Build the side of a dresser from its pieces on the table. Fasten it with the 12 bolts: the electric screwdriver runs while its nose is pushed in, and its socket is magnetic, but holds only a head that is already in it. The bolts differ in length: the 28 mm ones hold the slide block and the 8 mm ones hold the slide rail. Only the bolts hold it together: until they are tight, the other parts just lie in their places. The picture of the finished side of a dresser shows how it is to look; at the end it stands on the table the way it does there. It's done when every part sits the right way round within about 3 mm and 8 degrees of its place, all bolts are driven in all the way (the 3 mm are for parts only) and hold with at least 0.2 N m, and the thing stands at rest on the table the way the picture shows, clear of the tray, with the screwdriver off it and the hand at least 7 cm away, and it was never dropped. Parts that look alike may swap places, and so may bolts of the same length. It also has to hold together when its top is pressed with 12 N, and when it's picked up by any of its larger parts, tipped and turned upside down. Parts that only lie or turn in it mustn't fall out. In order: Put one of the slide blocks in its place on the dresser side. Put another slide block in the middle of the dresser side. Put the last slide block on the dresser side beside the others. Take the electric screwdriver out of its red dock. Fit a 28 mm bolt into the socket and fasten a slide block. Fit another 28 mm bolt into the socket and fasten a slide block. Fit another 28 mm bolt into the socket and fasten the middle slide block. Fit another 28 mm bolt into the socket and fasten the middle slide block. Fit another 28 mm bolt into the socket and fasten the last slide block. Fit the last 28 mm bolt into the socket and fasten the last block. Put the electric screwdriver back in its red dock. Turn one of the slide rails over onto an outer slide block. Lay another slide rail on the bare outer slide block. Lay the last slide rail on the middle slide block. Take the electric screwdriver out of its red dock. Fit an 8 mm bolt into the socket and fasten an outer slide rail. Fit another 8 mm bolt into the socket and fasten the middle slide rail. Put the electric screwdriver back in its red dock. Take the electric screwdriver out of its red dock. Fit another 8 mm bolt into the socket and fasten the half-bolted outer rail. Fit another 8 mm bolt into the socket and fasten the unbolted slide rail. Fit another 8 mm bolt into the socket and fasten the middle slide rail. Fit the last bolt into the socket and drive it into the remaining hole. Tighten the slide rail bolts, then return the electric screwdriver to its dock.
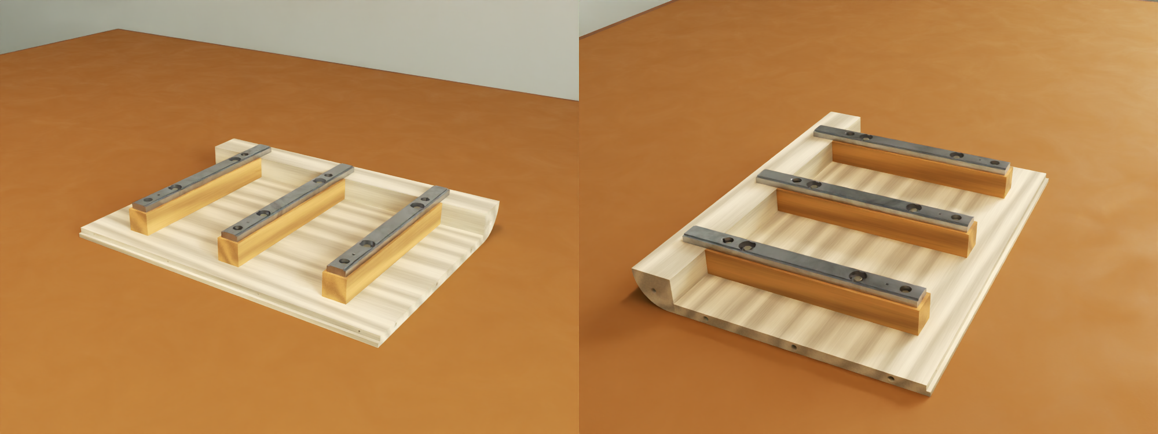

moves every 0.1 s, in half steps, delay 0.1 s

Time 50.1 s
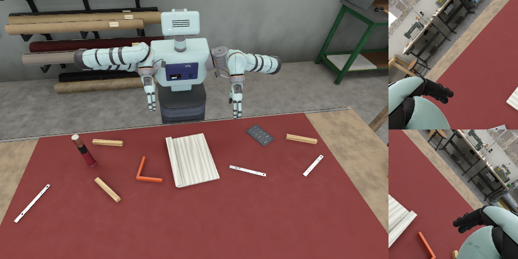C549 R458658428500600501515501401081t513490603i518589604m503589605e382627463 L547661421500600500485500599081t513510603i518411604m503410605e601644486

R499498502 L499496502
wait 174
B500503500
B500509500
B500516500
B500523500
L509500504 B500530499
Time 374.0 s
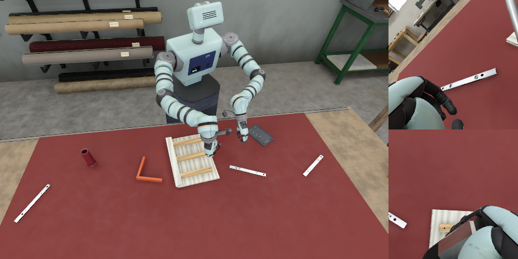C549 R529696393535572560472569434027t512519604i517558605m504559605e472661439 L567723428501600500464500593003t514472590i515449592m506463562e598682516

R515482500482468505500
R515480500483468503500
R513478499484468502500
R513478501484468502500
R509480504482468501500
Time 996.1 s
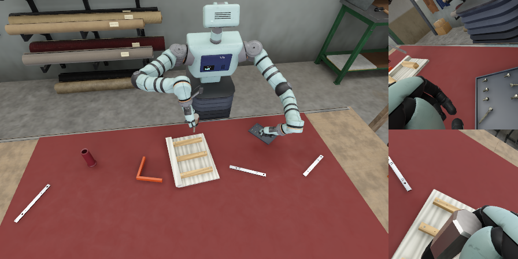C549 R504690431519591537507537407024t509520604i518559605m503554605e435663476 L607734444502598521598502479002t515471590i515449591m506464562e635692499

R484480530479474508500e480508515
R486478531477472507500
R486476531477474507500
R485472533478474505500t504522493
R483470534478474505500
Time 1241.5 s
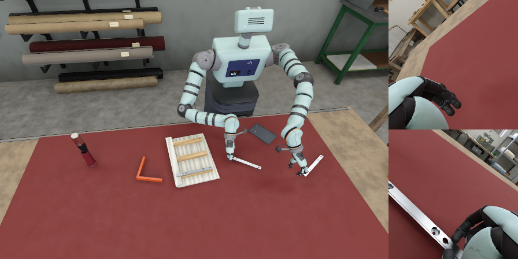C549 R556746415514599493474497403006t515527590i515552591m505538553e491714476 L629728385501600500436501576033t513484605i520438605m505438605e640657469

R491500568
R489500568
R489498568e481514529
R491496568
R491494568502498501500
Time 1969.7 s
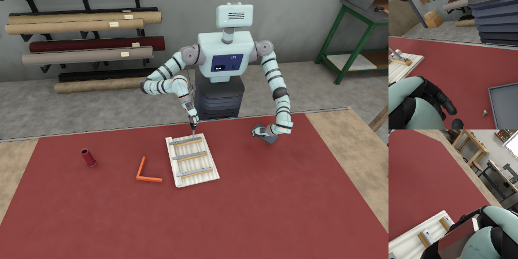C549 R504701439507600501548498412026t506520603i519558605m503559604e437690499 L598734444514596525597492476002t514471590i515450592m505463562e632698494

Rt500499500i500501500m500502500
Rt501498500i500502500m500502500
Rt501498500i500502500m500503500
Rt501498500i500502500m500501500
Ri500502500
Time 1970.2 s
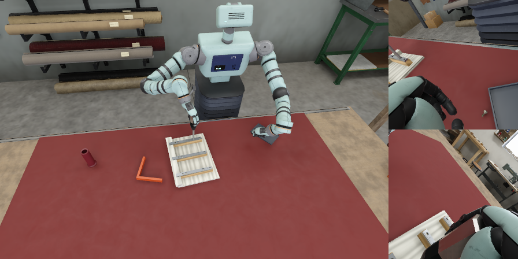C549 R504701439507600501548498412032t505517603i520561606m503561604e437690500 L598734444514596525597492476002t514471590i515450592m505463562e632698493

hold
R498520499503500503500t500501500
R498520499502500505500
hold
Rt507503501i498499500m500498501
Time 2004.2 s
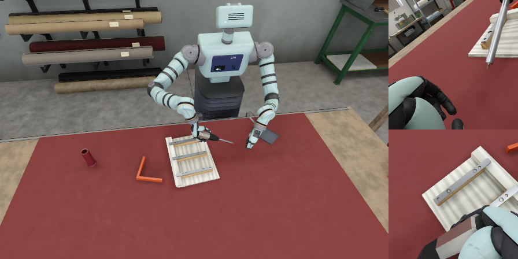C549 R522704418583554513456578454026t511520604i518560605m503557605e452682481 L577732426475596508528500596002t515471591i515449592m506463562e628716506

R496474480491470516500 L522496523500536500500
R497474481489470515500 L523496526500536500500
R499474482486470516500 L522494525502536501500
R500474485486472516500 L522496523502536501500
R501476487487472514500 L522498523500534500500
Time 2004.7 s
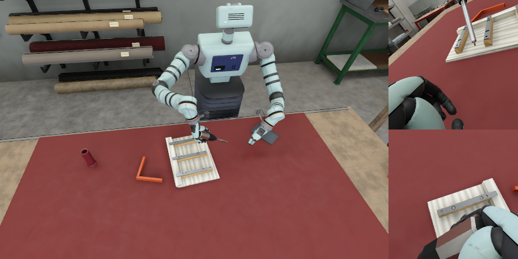C549 R520698412567568530462566435026t511520604i518560605m503557605e460675475 L583731432478596516559500581002t515471591i515449592m506463562e635714506

R503476488487470514500 L522496523500534500500
R501476487487470514500 L522496523502536501500
R500476491485472513500 L522496523500536500500
R498476495483472512500 L522498525500536500500
R499476497483472512500t504523492 L522498525500536500500
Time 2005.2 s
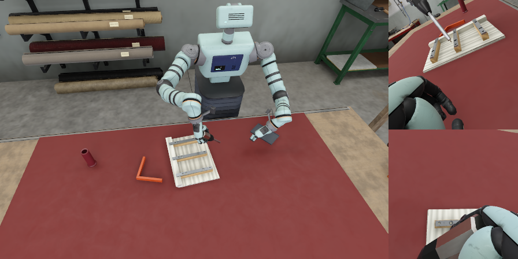C549 R519693408547580537475553419026t511520604i518560605m503557605e466671471 L589731438484596522583501556002t515471591i515449592m506463562e639711506

R500480500483472512500 L522496523503536499500
R502482501484472510500 L521496521503536499500
R501482503484472510500 L521496521500534500500
R498482504482470510500t503523493e508510497 L522496523500534500500
R498480505482470510500 L522496525500536500500
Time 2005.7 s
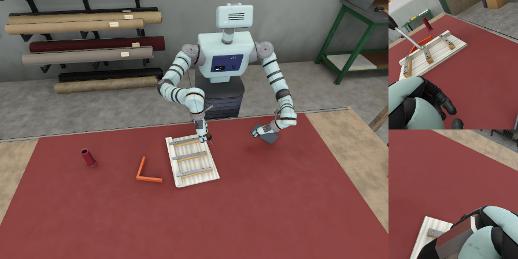C549 R519689407528590535494538408026t512520604i518560605m503557605e468670471 L596731444493596526597500525002t515471591i515449592m506463562e642707503

R496482509481472509500 L519496526500536500500
R495482511481472509500 L519496526501536498500
R493484510481472507500 L520496524501536498500
R493488510480472504500 L521496522500536500500
R491492511480474504500 L522498523500536500500
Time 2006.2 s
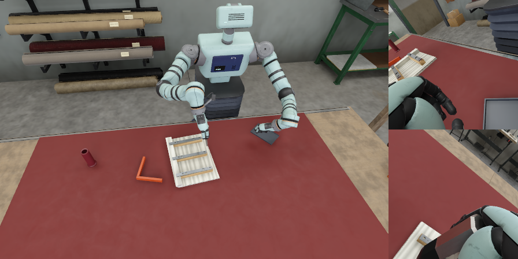C549 R517686408511597523518521404026t512520604i518560605m503557605e465673472 L602731450502596527600500491002t515471591i515449592m506463562e644703502

R487498514480474504500 L522498523500534500500
R484506515479474504500 L521498522500534500500
R483514514479474502500 L518498523503534499500
R488520512484480502500 L515502520503528499500e509474491
R493522510488486501500t502523492 L511504514500518500500
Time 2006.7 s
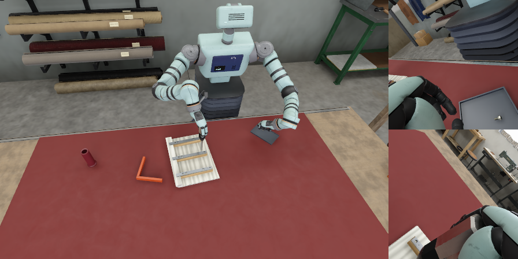C549 R513688410504600505541503409026t512520604i518560605m503556605e458680477 L608732456511596525591500459002t515471591i515449592m506463562e647698500

R499518508496492500500 L507504510500510500500e503484497
R499512506 L503502508
hold
L501498503
R501494503
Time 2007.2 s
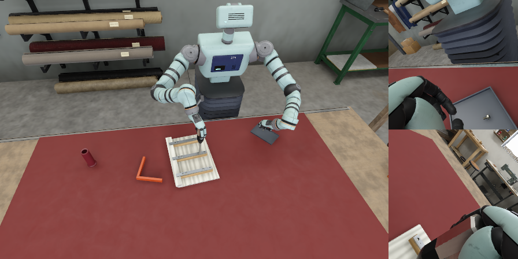C549 R512694411503600500547498412026t512520604i518560605m503556605e456685480 L610733458513596524587500451002t515471591i515449592m506463562e649695500

hold
hold
hold
hold
hold
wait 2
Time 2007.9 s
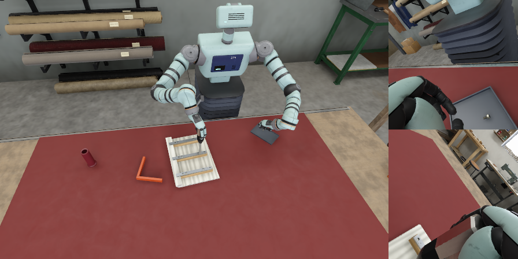C549 R512694411503600500547499412026t512520604i518560605m503556605e456685480 L610733457513596524587500451002t515471591i515449592m506463562e649695500

hold
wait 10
Rt501523492
hold
hold
Rt502523493
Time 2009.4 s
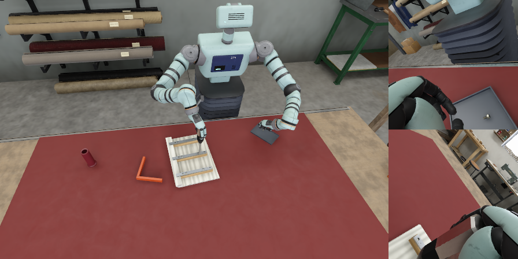C549 R512694411503600500547499412026t511520604i518560605m503557605e456685480 L610733457513596524587500451002t515471591i515449592m506463562e649695500

hold
hold
hold
hold
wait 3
Rt503523492
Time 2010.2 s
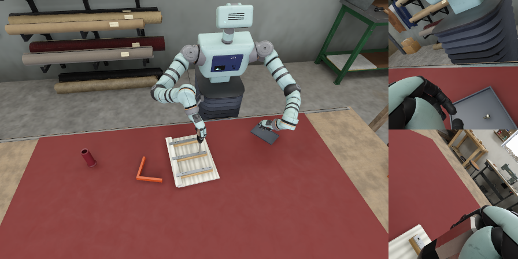C549 R512694411503600500547499412026t511520604i518559605m503556605e456685480 L610733457513596524587500451002t515471591i515449592m506463562e649695500

hold
hold
hold
Rt503523493
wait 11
R500494504
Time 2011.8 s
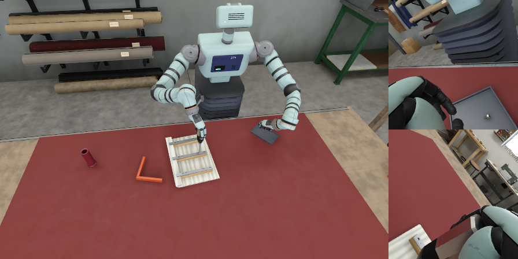C549 R512694411503600500547499412026t511520604i518560605m503556605e456685480 L610733457513596524587500451002t515471591i515449592m506463562e649695500

R499494506
R496496509
R494498513
R494500513
R495502511
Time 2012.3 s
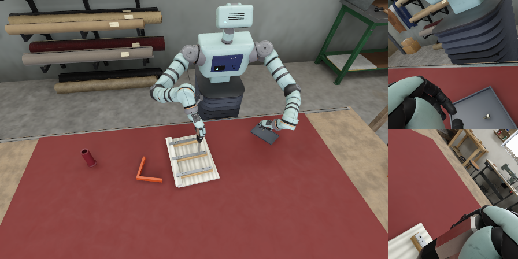C549 R511694413503600500547498412026t511520604i518560605m503556605e454686481 L610733457513596524587500451002t515471591i515449592m506463562e649695500

R496502509
R497502507
R498502504
R501500503
hold
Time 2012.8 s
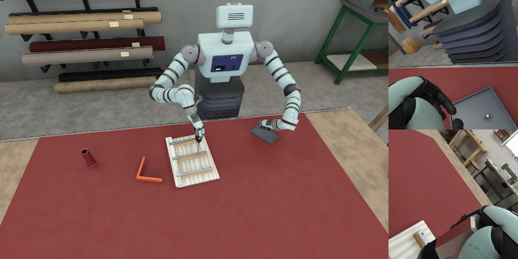C549 R510696414503600500547498412026t511520604i518560605m503556605e453687483 L610733457513596524587500451002t515471591i515449592m506463562e649695500

hold
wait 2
Rt504523493i498483495
hold
hold
Rt502523492
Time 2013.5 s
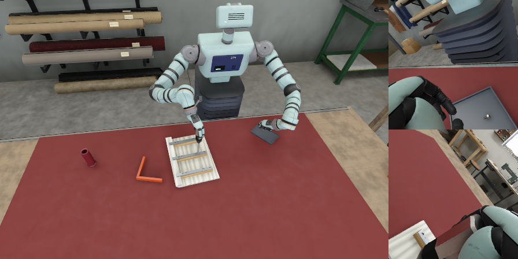C549 R510697414503600500547499412026t512519604i517560605m503556605e453687483 L610733457513596524587500451002t515471591i515449592m506463562e649695500

R500496504
hold
R500496504i500483495m501493498e507510499
R501498503t501523493
R501498503
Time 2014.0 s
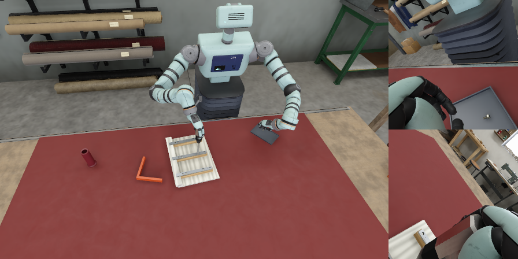C549 R510697414503600500547499412026t513520604i517560605m504556605e453688483 L610733457513596524587500451002t515471591i515449592m506463562e649695500

R501498503
R501498503
R501498503t500523492
R499498502
R499498502
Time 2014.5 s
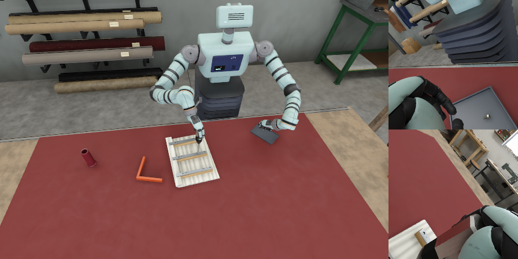C549 R510698414503600500547499412026t512520604i518560605m504556606e453689483 L610733457513596524587500451002t515471591i515449592m506463562e649695500

hold
R500498504t502523493
R499498502
R499500502
R501500503
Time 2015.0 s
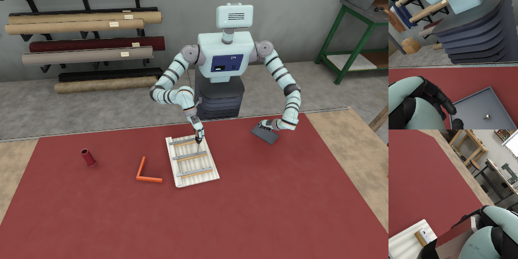C549 R510699414503600500547498412026t511520604i518560605m504556606e453690483 L610733458513596524587500451002t515471591i515449592m506463562e649695500

R499494502
hold
hold
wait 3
R501496503
hold
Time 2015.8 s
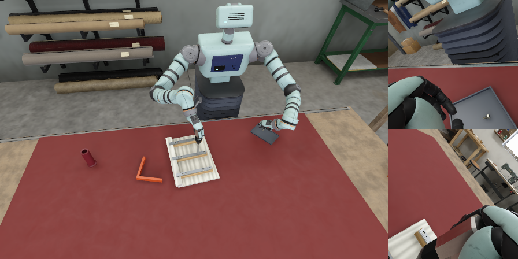C549 R510699414503600500547498412026t511520604i518560605m504556606e453689483 L610733457513596524587500451002t515471591i515449592m506463562e649695500

Rt502522493i499484495m500493497
R501500503t502520494i499485496
R501506503i499486496m500494497
R501510503t502518495i499487497
R499514502m501494498
R499514502t502517496
R499516502i500488497m501495499
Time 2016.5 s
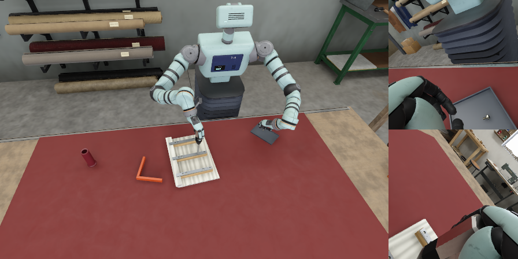C549 R510700414503600500547498412026t511519604i517560605m504556605e453690483 L610733458513596524587500451002t515471591i515449592m506463562e649695500

R499518502
R499520502t503517496m500495498
R500522500
hold
R497522501
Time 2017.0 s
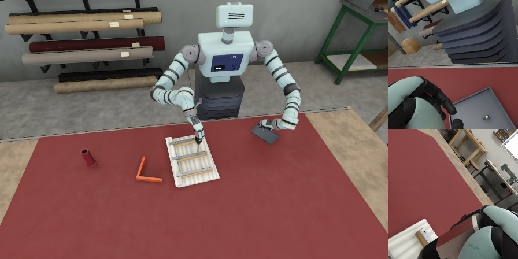C549 R510700414504600499547497412026t511519604i518559605m504556605e453691484 L610733458513596524587500451002t515471591i515449592m506463562e649695500

R497524501
hold
hold
hold
hold
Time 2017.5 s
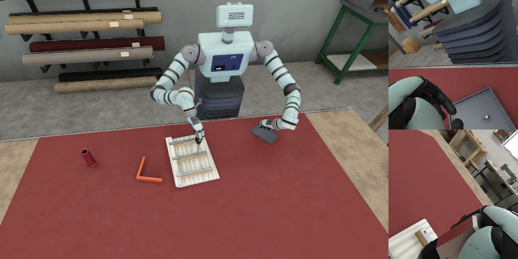C549 R510700414504600499547497412026t511519604i518559605m504556604e453691484 L610733458513596524587500451002t515471591i515449592m506463562e649695500

hold
hold
hold
R499522502
hold
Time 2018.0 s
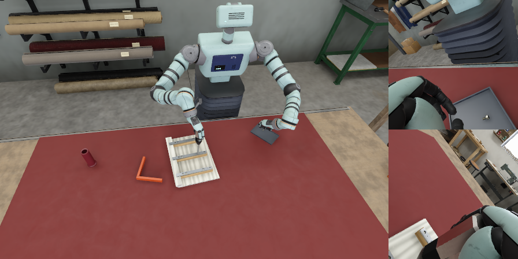C549 R510701414504600499547497412026t511519604i518559605m504556604e453691484 L610733458513596524587500451002t515471591i515449592m506463562e649695500

hold
hold
R500522500
hold
R499522502
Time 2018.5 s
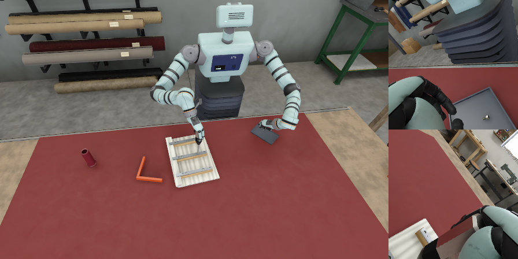C549 R510701414504600499547497412026t511519604i518559605m504556604e453691484 L610733458513596524587500451002t515471591i515449592m506463562e649695500

hold
R497522501i499489497
Re455432508
hold
Ri499491498
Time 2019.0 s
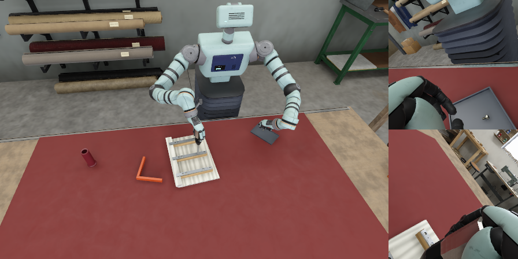C549 R511701414503600498548497413025t501521603i518557605m504559605e450685484 L610733458513596524587500451002t515471591i515449592m506463562e649695500

R497524501
hold
hold
R499526502
hold
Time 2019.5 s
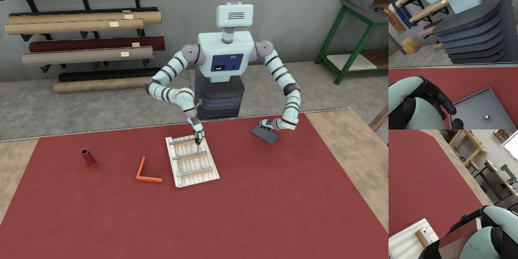C549 R510701414503600498547497412026t506520604i518558605m504558605e448682485 L610733458513596524587500451002t515471591i515449592m506463562e649695500

hold
hold
hold
hold
hold
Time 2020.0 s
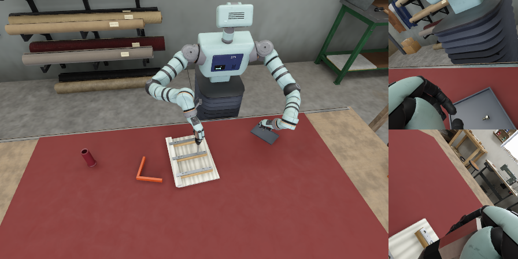C549 R510701414503600498547497412026t506520604i518558605m504557605e448682484 L610733458513596524587500451002t515471591i515449592m506463562e649695500

R499528502
hold
R499526502
hold
hold
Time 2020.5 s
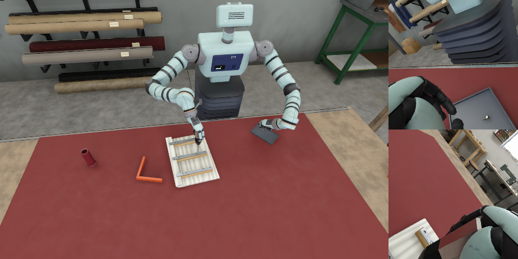C549 R510701414503600498547497412026t506520604i518558605m504557605e448682484 L610733458513596524587500451002t515471591i515449592m506463562e649695500

hold
hold
Re489484504
hold
hold
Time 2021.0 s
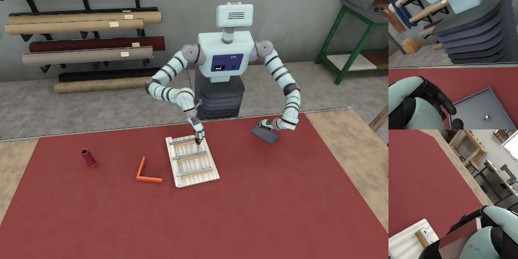C549 R510701414503600498547497412026t506520604i518558605m504557605e447679485 L610733458513596524587500451002t515471591i515449592m506463562e649695500

hold
R497528501t504509499i500494499m500497499
Rt500501500i500499500m500499500
Rt500499500i500501500m500501500
Rt501499500i500502500m500502500
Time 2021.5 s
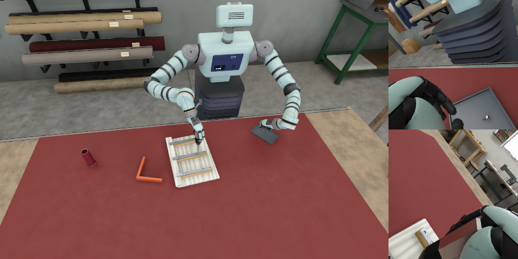C549 R510701414503600498547497412027t506519604i518559605m504558605e446678485 L610733458513596524587500451002t515471591i515449592m506463562e649695500

Rt501498500i500502500m500502500
Rt501498500i500503500m500503500
Rt501498500
hold
R497528501503500503500t502499500m500501500
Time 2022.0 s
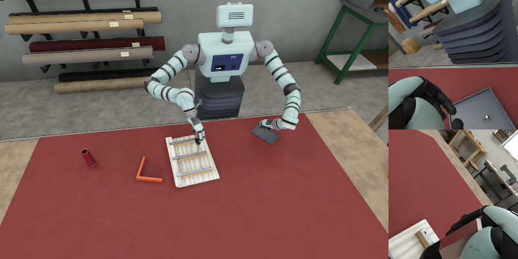C549 R511701414504600498547497412033t506516604i518562605m503561605e446678485 L610733458513596524587500451002t515471591i515449592m506463562e649695500

R496528500502500505500t504500501m500501500
R496528500502500505500t505500501m500501500
Ri499500500
Rt503505500i499495500m500495500
Rt502506500
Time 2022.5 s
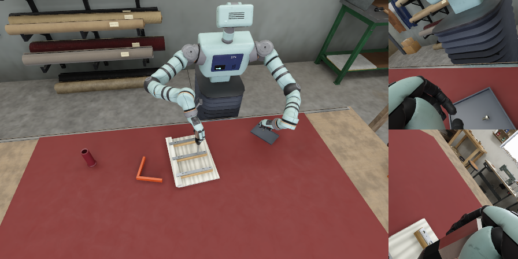C549 R510701414502600497547497412035t510515605i518563605m503563605e446678485 L610733458513596524587500451002t515471591i515449592m506463562e649695500

Rt502501500i500495500m500495500
Ri500499500m500495500
R496526500t502502500i500498500m500499500
R497522501t502512498i500493498m500497499
R497516503501500503500t503521495i500487496m500495497
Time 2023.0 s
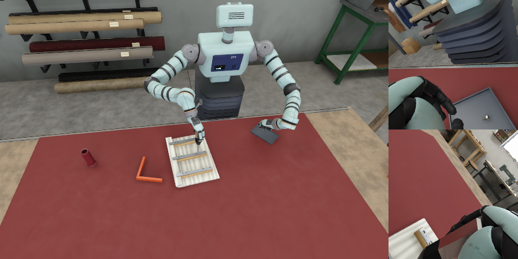C549 R510701414502600497547497412031t512515605i518559606m503557606e446678485 L610733458513596524587500451002t515471591i515449592m506463562e649695500

R496506505500500500500t503527492i499483495m500492497
R492502512496500498500i499484495
R488500521489500495500i499484495
R482504531483500490500
R476510539477500487500
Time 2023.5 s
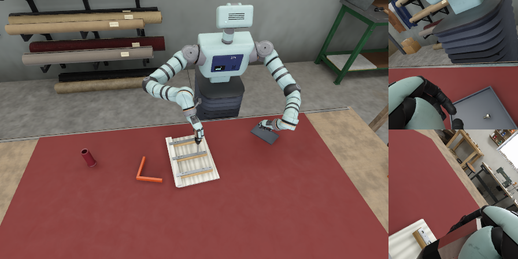C549 R509700415504600493547492412027t511518605i518558605m503556605e443678488 L610733457513596524587500451002t515471591i515449592m506463562e649695500

R475514541473500486500
R477514542473500486500i499483495
R479512541473500486500
R481510537475500487500
R486502531480500491500
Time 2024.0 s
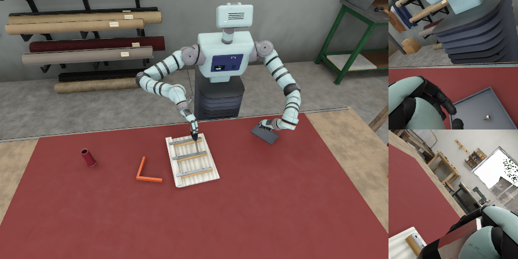C549 R504702425517593469544464418027t511518604i518558605m503557605e430683506 L610733458513596524587500451002t515471591i515449592m506463562e649695500

R492484523487500494500
R501466513497502497500
R507456503507504499500m501493497
R515456496515510500500
R521464492522514501500
